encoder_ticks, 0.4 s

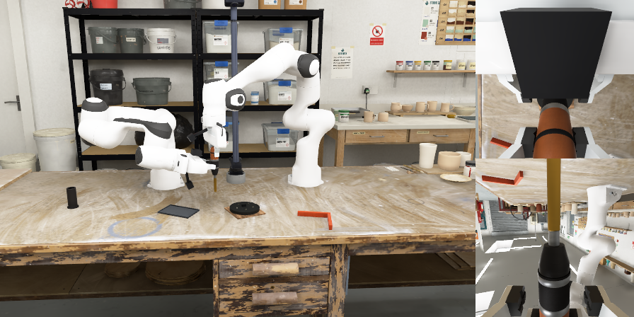R joints -77 83 79 141 -9 42 -95, 478 -131 219, -28 94 -21, -96 -28 0, 55. L joints 21 19 30 106 -11 57 -17, 472 -111 266, 1 0 -100, -96 -28 -1, 32. Camera 2013 -113 618, -97 6 -24, 6 100 0
1176,2997,2950,3650,1946,2521,971,55,2290,2265,2392,3256,1918,2702,1853,32

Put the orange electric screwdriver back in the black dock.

1196,2998,2950,3658,1945,2492,977,55,2290,2265,2392,3255,1919,2703,1852,0
